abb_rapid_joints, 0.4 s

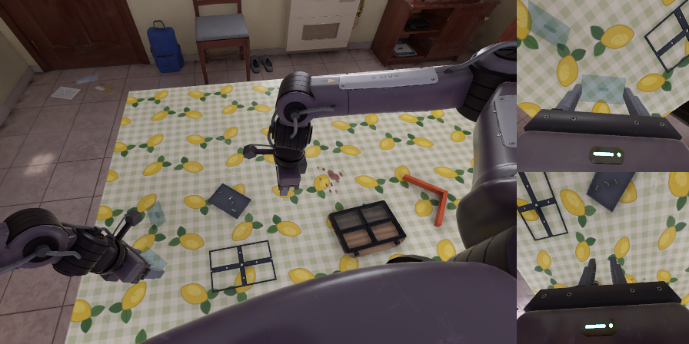R joints 89 50 -105 110 -75 -6 76, 427 -207 133, 1 0 -100, 96 -29 1, 26. L joints 83 58 -117 118 -49 -16 -92, 375 179 62, 9 -20 -98, -82 -57 5, 78. Torso joints 761. Base. Head -20 55. Camera 123 -25 701, 54 -20 -82, -34 -94 0
T_ROB_R: MoveAbsJ [89.0,50.0,-105.2,110.1,-74.9,-6.4,76.0], vmax, fine, tool0;
T_ROB_R: g_MoveTo 25.8;
T_ROB_L: MoveAbsJ [83.1,57.9,-117.2,118.0,-48.5,-15.5,-92.1], vmax, fine, tool0;
T_ROB_L: g_MoveTo 77.7;
Set_torso [761.0];
Set_base [0.0,0.0,0.0];
Set_head [-20.1,55.0];

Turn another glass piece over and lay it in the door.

T_ROB_R: MoveAbsJ [88.5,51.1,-104.6,110.4,-73.4,-5.7,74.5], vmax, fine, tool0;
T_ROB_L: MoveAbsJ [73.9,70.1,-112.9,121.6,-24.1,-7.2,-83.9], vmax, fine, tool0;
T_ROB_L: g_MoveTo 71.9;
Set_base [-0.1,-0.2,0.0];
